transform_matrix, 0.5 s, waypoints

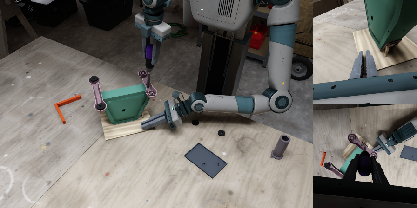R 515 -89 339, -3 -10 -99, 16 98 -11, 33. L 584 -81 22, 56 -69 -46, -78 -63 -1, 8. Base. Camera 1266 411 976, -61 -38 -70, -54 84 0
right matrix: -0.986 0.163 -0.029 0.515 0.165 0.981 -0.104 -0.089 0.011 -0.107 -0.994 0.339; gripper: 0.033
left matrix: 0.283 -0.778 0.561 0.584 -0.359 -0.628 -0.690 -0.081 0.889 -0.006 -0.457 0.022; gripper: 0.008
base: 0.000 0.000 0.000

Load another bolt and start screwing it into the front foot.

right matrix: -0.981 -0.193 0.013 0.512 -0.193 0.976 -0.102 -0.088 0.007 -0.103 -0.995 0.339; gripper: 0.023
left matrix: 0.333 -0.776 0.536 0.581 -0.413 -0.631 -0.657 -0.076 0.848 -0.003 -0.531 -0.010; gripper: 0.009
